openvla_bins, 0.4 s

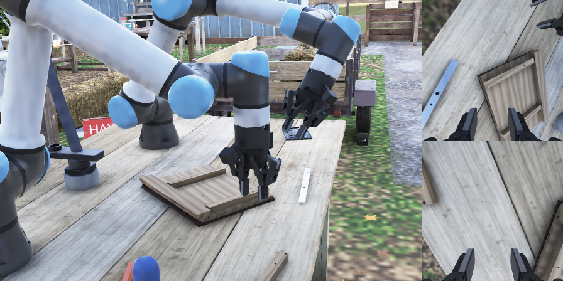R 94 105 1033, 5 95 30, -74 -17 66, 42. L 217 -35 1202, -44 89 10, -85 -38 -37, 36. Camera 524, -5 -95 -30

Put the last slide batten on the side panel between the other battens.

144 166 71 126 100 121 125 128 128 128 128 128 128 108
